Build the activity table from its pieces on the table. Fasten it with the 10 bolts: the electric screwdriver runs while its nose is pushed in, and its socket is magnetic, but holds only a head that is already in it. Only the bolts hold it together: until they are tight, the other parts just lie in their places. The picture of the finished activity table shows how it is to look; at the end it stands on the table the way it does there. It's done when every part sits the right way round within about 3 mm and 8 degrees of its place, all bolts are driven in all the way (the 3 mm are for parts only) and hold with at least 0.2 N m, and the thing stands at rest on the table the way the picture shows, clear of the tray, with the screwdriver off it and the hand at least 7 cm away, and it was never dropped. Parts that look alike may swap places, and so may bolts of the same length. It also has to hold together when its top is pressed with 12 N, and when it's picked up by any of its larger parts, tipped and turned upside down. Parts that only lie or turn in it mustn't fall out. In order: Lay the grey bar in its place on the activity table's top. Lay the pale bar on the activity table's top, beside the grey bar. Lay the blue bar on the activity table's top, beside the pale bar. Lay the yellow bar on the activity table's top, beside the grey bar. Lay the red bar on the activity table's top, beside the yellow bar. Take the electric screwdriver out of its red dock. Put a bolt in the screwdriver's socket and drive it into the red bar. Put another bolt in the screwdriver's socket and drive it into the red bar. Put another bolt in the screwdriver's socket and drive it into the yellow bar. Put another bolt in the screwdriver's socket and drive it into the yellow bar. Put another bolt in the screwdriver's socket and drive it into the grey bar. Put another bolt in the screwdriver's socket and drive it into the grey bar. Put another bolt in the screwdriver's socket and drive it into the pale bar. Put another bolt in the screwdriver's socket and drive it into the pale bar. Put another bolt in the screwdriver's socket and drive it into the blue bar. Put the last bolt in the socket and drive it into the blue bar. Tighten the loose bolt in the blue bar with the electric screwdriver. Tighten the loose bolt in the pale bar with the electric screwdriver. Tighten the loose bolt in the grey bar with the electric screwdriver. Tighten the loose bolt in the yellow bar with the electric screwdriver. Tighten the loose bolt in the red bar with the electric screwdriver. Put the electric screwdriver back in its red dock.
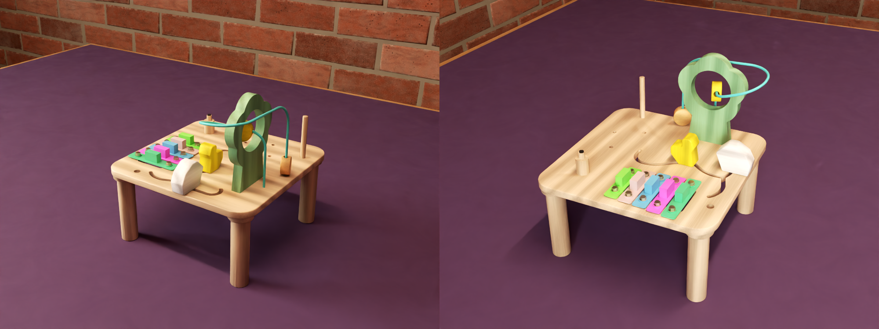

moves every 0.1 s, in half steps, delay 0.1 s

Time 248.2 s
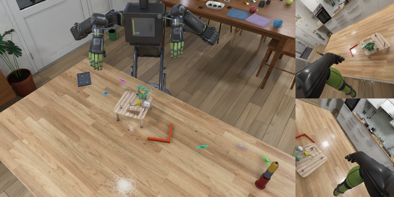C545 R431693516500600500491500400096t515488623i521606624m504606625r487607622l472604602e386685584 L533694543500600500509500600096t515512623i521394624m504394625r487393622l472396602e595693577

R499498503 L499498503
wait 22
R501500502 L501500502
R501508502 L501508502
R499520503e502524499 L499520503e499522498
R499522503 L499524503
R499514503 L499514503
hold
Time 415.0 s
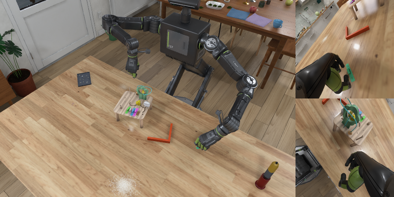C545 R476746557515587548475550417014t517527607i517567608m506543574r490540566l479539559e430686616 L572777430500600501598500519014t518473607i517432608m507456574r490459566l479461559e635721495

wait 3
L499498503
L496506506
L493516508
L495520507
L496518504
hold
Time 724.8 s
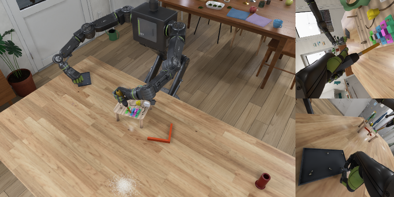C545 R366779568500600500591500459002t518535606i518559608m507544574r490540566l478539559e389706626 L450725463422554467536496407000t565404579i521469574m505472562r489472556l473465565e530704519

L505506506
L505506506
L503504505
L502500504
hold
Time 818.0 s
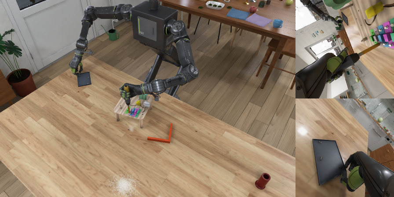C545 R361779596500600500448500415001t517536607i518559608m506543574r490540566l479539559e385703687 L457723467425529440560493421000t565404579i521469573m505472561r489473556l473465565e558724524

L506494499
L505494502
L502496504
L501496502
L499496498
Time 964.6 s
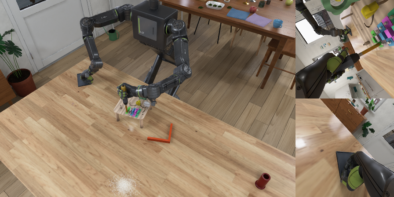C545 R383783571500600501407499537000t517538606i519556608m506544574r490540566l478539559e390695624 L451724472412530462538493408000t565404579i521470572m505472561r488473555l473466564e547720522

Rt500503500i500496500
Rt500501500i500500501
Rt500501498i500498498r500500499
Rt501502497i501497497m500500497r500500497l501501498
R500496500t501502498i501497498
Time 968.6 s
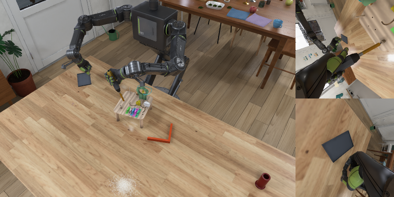C545 R392762569559577476470549582000t517539606i519552608m507544569r490541562l478540556e385695633 L437711487421550466522471407000t565404579i521470572m505472561r489473555l473466564e536705518

R517482503502524470500 L472484595507514510500
R518482504502524470500e500508504 L469492594506514508500
R517482503502522470500 L467494593506514508500
R517482503503522471500 L468494592506514508500
R517484503503522471500 L470500591506514508500
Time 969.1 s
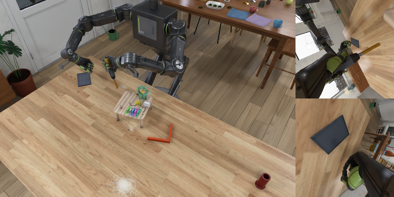C545 R397757569572559463503550586000t517539606i519552608m507544569r490541562l478540556e385697635 L428707512413544479512478403000t565404579i521470572m505472561r489473555l473466564e534710520

R517480503502522470500 L470494591507514510500
R519480502502522470500 L472494591509516509500e473520509
R521480503504522469500 L472494591508516507500
R521480501503520467500 L472494591506514508500
R520478499502520468500 L472490591506514508500l500500498
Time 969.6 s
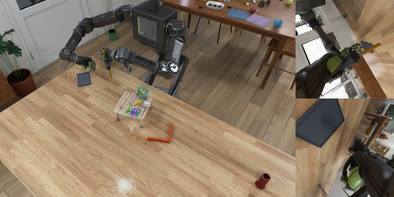C545 R401752568576540449534542584000t518539606i519552608m507544569r490541562l478540556e384703639 L419707537408538493501485401000t565404579i521470572m505472561r489473555l473466563e527716523

R520480499502520470500 L474496585508514507500
R522478500502520468500 L472494582508512507500
R522478500502520468500 L475498569507512505500
R521478498502520468500e498514523 L482510548506510504500l500500498
R521480498499520467500 L491518522504506503500
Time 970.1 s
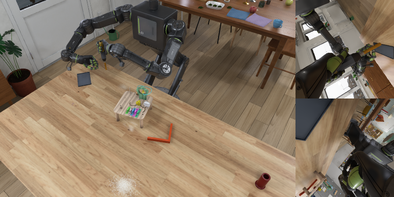C545 R406746567574518435560526576000t517539607i519552607m507544569r490541562l478540556e384709646 L411706559405531507490491401000t565405579i521470572m505472561r489473555l473466563e517721529

R521482498499518467500 L499512507
R523480497499518467500 L503500501500502500500
R523480497498518470500
R523482493499514476500
R526486480499508485500
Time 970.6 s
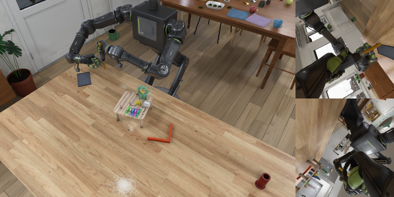C545 R411740566563497423577505563000t517539607i519552607m507544569r490541562l478540556e384714653 L409708562405530511487493401000t565405579i521470572m505472561r489473554l473466563e516724530

R525490474 L504498500
R517494485
hold
hold
hold
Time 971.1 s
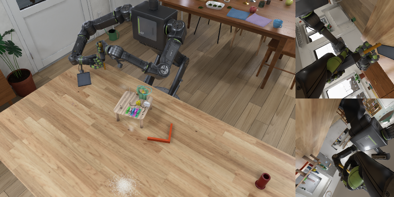C545 R415738562560493421580500561000t517539607i519552607m507544569r490541562l478540556e384715653 L409709562405530511487493401000t565405579i521470572m505472561r489473554l473466563e516724530

hold
R502498499
hold
hold
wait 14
R507504501501498502500 L504496503500504500500
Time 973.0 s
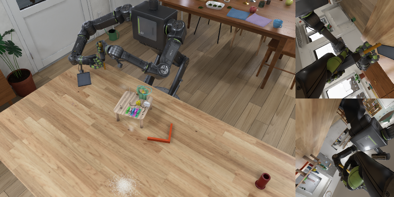C545 R414738562560493421580500561000t517539607i519552607m507544569r490541562l478540556e384715652 L409709563405530511487493401000t565405579i521470572m505472561r489473554l473466563e516724530

R512514501507498505500 L505496504500510500500e492492502
R518522500512496510500 L505496504500514500500
R521526498516494514500 L505494504500514500500
R523526497516494514500 L505496504499510498500
R523520497514494513500 L504496503499506498500
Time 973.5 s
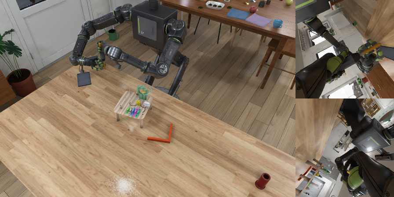C545 R418743562563503422578500563000t517539607i519552607m507544569r490541562l478540556e384715651 L410708564406529519478493403000t565405579i521470572m505472561r489473554l473466563e514723531

R524512494509496509500
R526502494
R521498496
R511496499
Rt499502499
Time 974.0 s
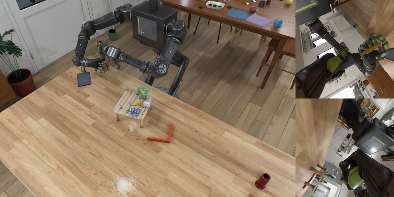C545 R423747560565512425576500565000t517539607i519552607m507544569r490541562l478540556e385714649 L410708564407530521475493403000t565405579i521470572m505472561r489473554l473466563e513722531

R503496501
hold
hold
hold
hold
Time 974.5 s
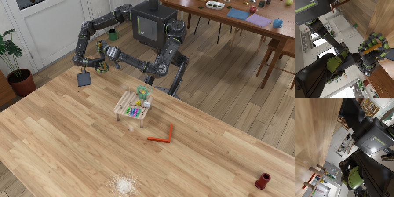C545 R423747560565512425576500565000t517539607i519552607m507544569r490541562l478540556e385714649 L410708564407530521475493403000t565405579i521470572m505472561r489473554l473466563e513722531

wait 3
Rt501502499
hold
hold
R503496501500498500500
R502492499500494500500i500499500
R501488497501492502500
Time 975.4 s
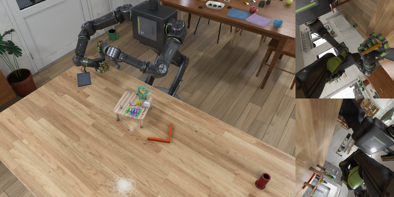C545 R423747560565512425576500566000t517539607i519552607m507544569r490541562l478540556e385714649 L410708564407530521475493403000t565405579i521470572m505472561r489473554l473466563e513722531

R502490499
R503492501i500498499
R504492503
hold
R503494501t500501499
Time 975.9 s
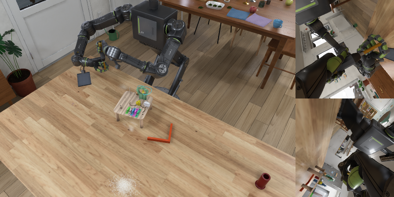C545 R423745560568513427573500568000t517540606i519552608m507544569r490541562l478540556e385713647 L410708564407530521475493403000t565405579i521470572m505472561r489473554l473466563e513722531

hold
hold
hold
hold
hold
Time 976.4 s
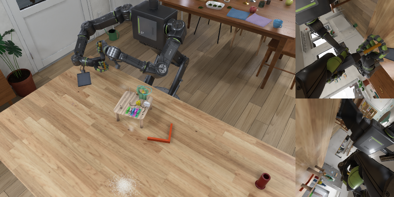C545 R423744560568513427573500568000t517539606i519552608m507544569r490541562l478540556e384713647 L410708564407530521475493403000t565405579i521470572m505472561r489473554l473466563e513722531

hold
hold
R504496500
hold
R503494501500494500500
R501496502500488500500
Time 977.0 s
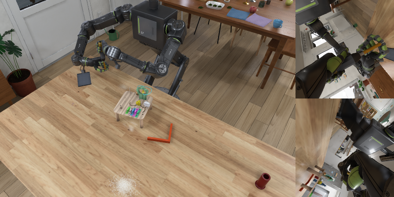C545 R423744560568513428573500568000t517539606i519552608m507544569r490541562l478540556e384713647 L410708564407530521475493403000t565405579i521470572m505472561r489473554l473466563e513722531

R502498499500496500500
R504498500500508500500
R505498502500514500500
R504498503498516501500
R501498502500506500500
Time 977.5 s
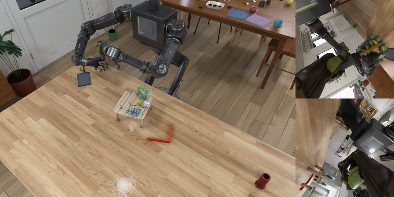C545 R423744560566512426575500566000t517539606i519552608m507544569r490541562l478540556e384713648 L410708564407530521475493403000t565405579i521470572m505472561r489473554l473466563e513722531

R500496500500492500500
R504496498500488500500
R504496498500492500500
hold
hold
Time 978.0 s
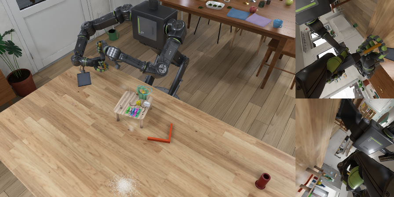C545 R423744560569512428572500569000t517539606i519552608m507544569r490541562l478540556e385713646 L410708564407530521475493403000t565405579i521470572m505472561r489473554l473466563e513722531

hold
hold
R503498501
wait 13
Rt500501500i500499499
Rt500499500i500501500
Rt500497500i500502500
Rt500495500i499505500
Ri499507500m500500502r500500501l500500501
